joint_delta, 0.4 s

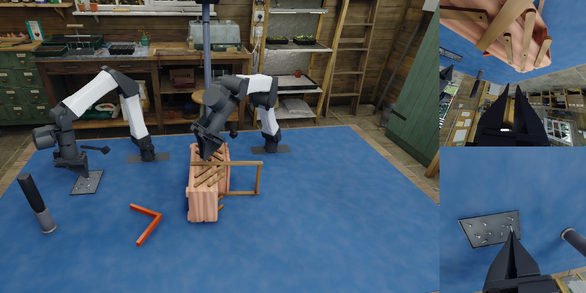R joints -54 6 109 59 86 33, 255 -509 74, 12 -5 -99, 99 6 12, 1. L joints 44 31 46 64 80 -13, 405 -66 232, 32 -57 -76, 87 49 1, 15. Camera 1113 -134 744, -82 14 -55, 15 99 2

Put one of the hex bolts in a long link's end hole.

R592432517499380642499 L499470534443357346500
